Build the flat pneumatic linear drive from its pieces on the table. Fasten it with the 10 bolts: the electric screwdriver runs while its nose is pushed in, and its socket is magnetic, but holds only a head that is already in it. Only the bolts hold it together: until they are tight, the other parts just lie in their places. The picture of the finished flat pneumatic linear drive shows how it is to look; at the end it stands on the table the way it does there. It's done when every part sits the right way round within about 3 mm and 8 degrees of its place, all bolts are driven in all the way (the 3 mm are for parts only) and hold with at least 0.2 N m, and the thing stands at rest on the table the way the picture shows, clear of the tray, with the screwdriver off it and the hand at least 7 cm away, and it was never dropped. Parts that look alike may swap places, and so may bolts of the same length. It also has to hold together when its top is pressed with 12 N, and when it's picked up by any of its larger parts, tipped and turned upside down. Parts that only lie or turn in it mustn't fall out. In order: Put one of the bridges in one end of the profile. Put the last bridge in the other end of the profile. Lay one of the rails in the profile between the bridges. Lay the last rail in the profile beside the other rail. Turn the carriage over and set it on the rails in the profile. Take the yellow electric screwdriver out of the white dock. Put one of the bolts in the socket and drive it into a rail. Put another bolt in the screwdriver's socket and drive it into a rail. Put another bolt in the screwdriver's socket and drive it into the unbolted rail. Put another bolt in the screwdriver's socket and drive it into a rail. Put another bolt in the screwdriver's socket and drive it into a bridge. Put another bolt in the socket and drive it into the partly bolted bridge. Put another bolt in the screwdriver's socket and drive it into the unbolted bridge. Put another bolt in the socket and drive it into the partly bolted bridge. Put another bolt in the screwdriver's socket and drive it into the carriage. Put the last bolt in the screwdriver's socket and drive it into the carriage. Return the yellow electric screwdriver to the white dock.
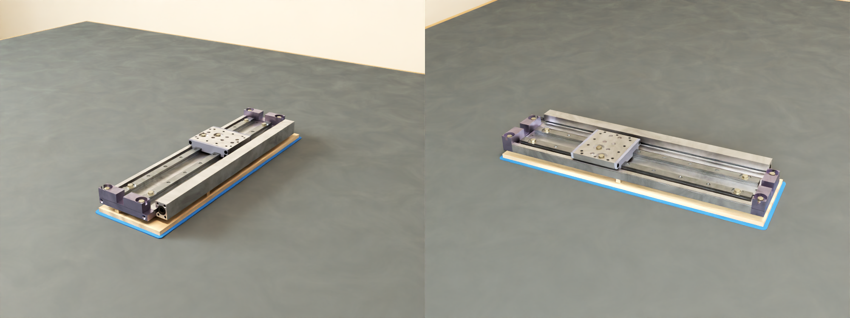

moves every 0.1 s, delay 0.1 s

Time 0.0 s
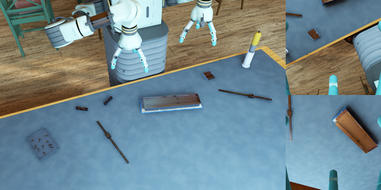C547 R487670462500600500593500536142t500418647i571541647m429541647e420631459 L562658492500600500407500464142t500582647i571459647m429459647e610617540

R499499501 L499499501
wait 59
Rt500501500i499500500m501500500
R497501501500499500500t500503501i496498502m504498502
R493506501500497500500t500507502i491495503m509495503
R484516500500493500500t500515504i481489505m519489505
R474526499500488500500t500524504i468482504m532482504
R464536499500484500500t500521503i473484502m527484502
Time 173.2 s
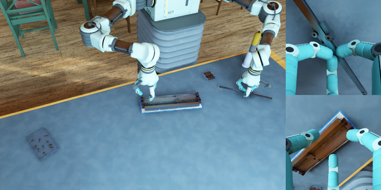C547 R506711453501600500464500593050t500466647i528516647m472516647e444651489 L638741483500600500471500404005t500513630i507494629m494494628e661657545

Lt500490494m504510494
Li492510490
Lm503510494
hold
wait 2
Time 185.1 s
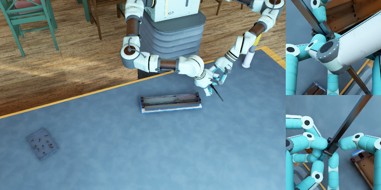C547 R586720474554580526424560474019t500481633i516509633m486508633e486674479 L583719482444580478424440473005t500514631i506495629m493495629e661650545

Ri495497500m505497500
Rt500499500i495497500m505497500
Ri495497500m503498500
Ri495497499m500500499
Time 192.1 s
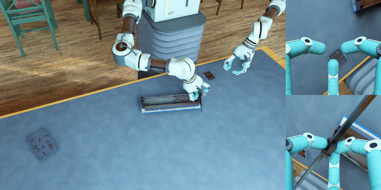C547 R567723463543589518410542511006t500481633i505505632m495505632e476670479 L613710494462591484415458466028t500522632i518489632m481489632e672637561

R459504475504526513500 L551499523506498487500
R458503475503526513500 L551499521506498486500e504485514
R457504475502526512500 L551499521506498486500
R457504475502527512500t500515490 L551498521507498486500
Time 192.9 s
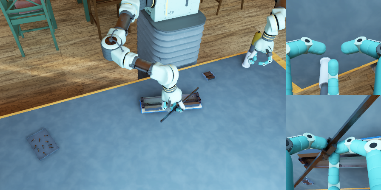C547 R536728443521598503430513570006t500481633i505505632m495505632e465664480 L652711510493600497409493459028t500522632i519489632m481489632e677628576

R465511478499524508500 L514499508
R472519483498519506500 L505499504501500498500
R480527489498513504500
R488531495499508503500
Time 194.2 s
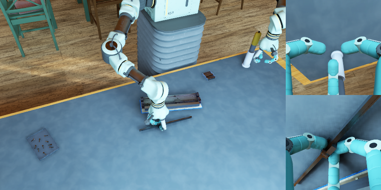C547 R520745433508600496460507591006t500481633i505505632m495504632e465670482 L659711513500600500409500458028t500522632i519489632m481489632e678629578

hold
Rt500512493i488491489m514491488
R499498501t500505497i495496496m506496496
Rt500499500i501500500m499500500
R499498500t500498500i502501500m498501500
R500498499t500499500i500500499m500500499
R500498498t500499500i500501500m500501500
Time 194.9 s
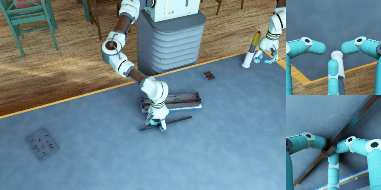C547 R520745432508600496460507591010t500479634i507506632m493505633e465670482 L659711514500600500409500458028t500522632i519489632m481489632e678629578

R501497499t500495499i506503500m495503500
R506496501502502503500t500487499i516508500m484509500
R511496503504505507500t500487502i520510500m482510500
R516495505504505507500t500494500i515507500m486507500
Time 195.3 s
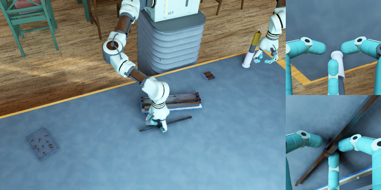C547 R521745432506600497461505592030t500470633i516510632m484510633e466670481 L659711513500600500409500458028t500522632i519489632m481489632e678629578

R516495506t500501499i507503500
R511496504
R507496499
R503496496
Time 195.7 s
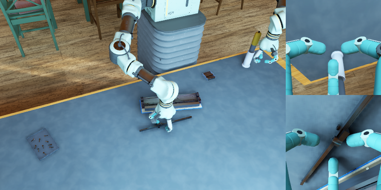C547 R526744433501600500464500593046t500469633i527515632m474515633e473669479 L659711513500600500409500458028t500522632i519489632m481489632e678629578

R502495495
R501495496
R501495496
R501496496
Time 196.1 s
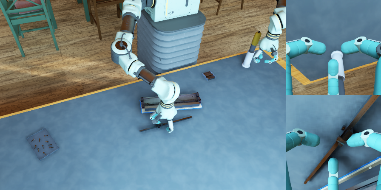C547 R527742431501600500464501593046t500469633i527515632m473515633e476668479 L659711513500600500409500458028t500522632i519489632m481489632e678629578

R501496495
R502495495
R502495496
R502494497
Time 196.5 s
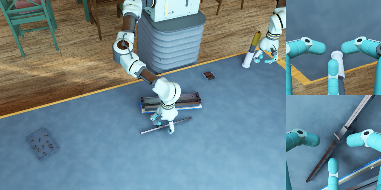C547 R528741429501600500464500593046t500469633i527515632m473515633e478667478 L659711513500600500409500458028t500522632i519489632m481489632e678629578

R500493498
R499490499
R498487500t500498502i503502503m497502503
R492485499t500497502
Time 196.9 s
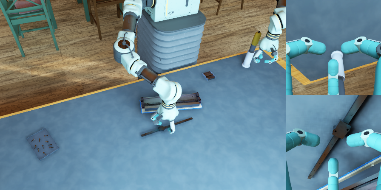C547 R528739428501600500464501593046t500469633i527515632m473515633e479666478 L659711513500600500409500458028t500522632i519489632m481489632e678629578

R485484497t500497502i503502503m497502503
R482486496t500497504i503502504m497502504
R484489497t500498503m497501503
R491494499
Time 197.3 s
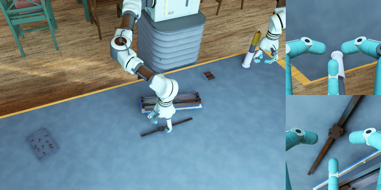C547 R524734427501600500464501593055t500465637i531518637m469518638e475663478 L659711513500600500409500458028t500522632i519489632m481489632e678629578

hold
R499498501
hold
hold
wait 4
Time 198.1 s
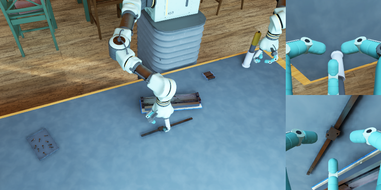C547 R522733426501600500464501593057t500464638i532519639m468518639e474662478 L659711513500600500409500458028t500522632i519489632m481489632e678629578

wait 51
Rt500499500
Rt500495503i504502503m497502503
Rt500482509i515508508m486509508
Rt500470510i528516509m472516509
Rt500463504i532519504m468519504
Rt500474500i522513500
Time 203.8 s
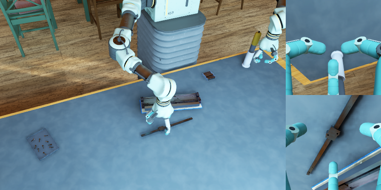C547 R522733426501600500464501593107t500439648i554531648m447531648e474662478 L659711513500600500409500458028t500522632i519489632m481489632e678629578

Ri512507498m488507498
Rt500495499
hold
hold
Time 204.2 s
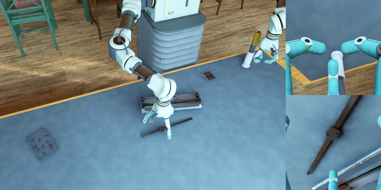C547 R522733426501600500464501593142t500419647i571541647m429541647e474662478 L659711513500600500409500458028t500522632i519489632m481489632e678629578

Rt500503500i498499500m503498500
R499498501
Ri498499500
hold
R499498501t500504500i496498500m504498500
R499496501t500505500i496498500
R499495501t500509500i493496500m508496500
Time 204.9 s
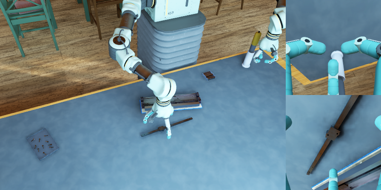C547 R522733426501600500464501593136t500424647i566538647m435538647e474662478 L659711513500600500409500458028t500522632i519489632m481489632e678629578

R499494502t500510500i491494500m510494500
R498494502t500508500i491494500m510494500
R498494502t500506500i491495500m510494500
R498494501t500505500i490495500m510494500
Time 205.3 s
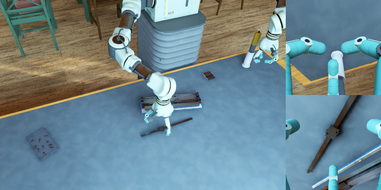C547 R522731426501600500464501593112t500435647i556532647m446531647e473661478 L659711513500600500409500458028t500522632i519489632m481489632e678629578

R499495501500499501500t500506500i490495500m510494500
R499495501t500507500i491494500m510494500
Rt500508500i490494500m510494500
Rt500508500i490494500m510494500
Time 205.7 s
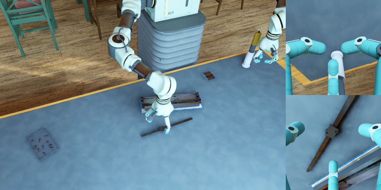C547 R521730426500600500464500593088t500443647i544525647m458524647e473660478 L659711513500600500409500458028t500522632i519489632m481489632e678629578

R499498502t500508500i490494500m505497500
Rt500508500i495497500m505497500
Rt500511500i496498500
Rt500501500
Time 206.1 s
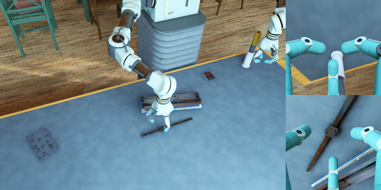C547 R521730427500600500463500593068t500454647i535520647m466520647e473660478 L659711513500600500409500458028t500522632i519489632m481489632e678629578

Rt500507499i487493497m512493497
Rt500516496i477487492m522487492
Rt500523493i474485488m526485488
Rt500499501i510505503m490506503
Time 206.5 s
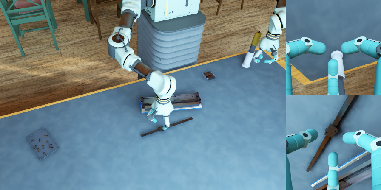C547 R521730427500600500464500593032t500468644i518510642m482510642e473660478 L659711513500600500409500458028t500522632i519489632m481489632e678629578

hold
Ri519511506
Rt500497501
hold
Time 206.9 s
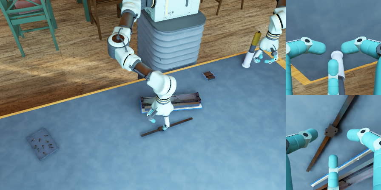C547 R521730427500600500463500593056t500463646i531517647m469518647e473660478 L659711513500600500409500458028t500522632i519489632m481489632e678629578

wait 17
R500499501t500501500i499500500m501499500
R500502501t500504499i495497499m506497498
R500506501t500509498i489494497m512493497
R500511501500499500500t500516495i481489493m519489493
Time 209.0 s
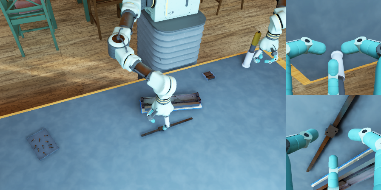C547 R522730427500600500463500593052t500466646i529517646m471517646e473660478 L659711513500600500409500458028t500522632i519489632m481489632e678629578

R500515500499498500500t500514496i483490494m517490494
R500516500t500516495i482489492m518489492
R499515500500498499500t500493504i510506505m489506505
R499512501500499499500i515508507m485509507
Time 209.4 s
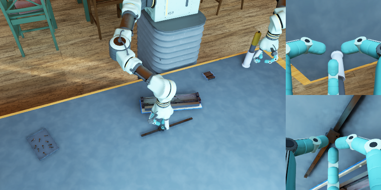C547 R522736426500600499462501592007t500484641i509505638m492505639e474663478 L659711513500600500409500458028t500522632i519489632m481489632e678629578

R499510501
R500506501
R500504501
Rt500499500
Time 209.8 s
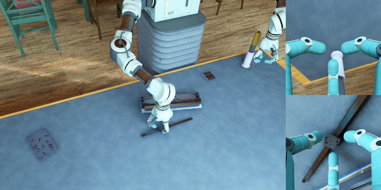C547 R522740426501600499461501592041t500472646i525514646m476514646e475665478 L659711513500600500409500458028t500522632i519489632m481489632e678629578

hold
Rt500501500
Rt500504500i496498500m504498500
Rt500504500
Rt500504500m504498500
